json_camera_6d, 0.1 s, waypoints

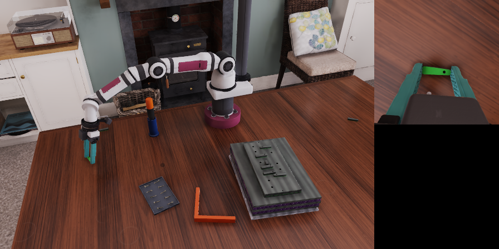R -403 137 1254, -16 89 43, -67 -42 62, 43. Camera 1604, -5 -81 -59
{"arm": {"position": [-0.403, 0.137, 1.254], "rotation": [-0.729, 0.187, -0.659, -0.666, -0.416, 0.619], "gripper": 0.043}}

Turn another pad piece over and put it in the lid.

{"arm": {"position": [-0.399, 0.127, 1.245], "rotation": [-0.732, 0.179, -0.657, -0.662, -0.416, 0.624], "gripper": 0.038}}
